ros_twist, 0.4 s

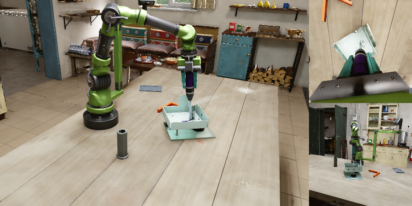R 397 116 990, 11 5 -99, 95 27 12, 37. Camera 668 -895 1361, -36 84 -41, 91 41 4

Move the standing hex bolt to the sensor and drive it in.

twist: {linear: {x: 0.000, y: 0.000, z: 0.000}, angular: {x: 0.00, y: 0.00, z: 0.00}}
gripper: {position: 0.027}
